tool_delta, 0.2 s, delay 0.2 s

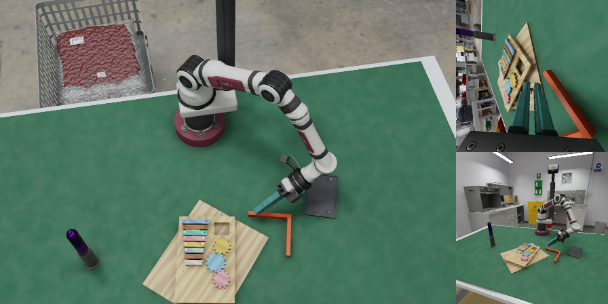R 82 1439 634, -74 58 -33, 50 81 30, 6. Camera 1504, -1 87 50, 100 1 0

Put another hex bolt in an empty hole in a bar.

R505468534515498449494
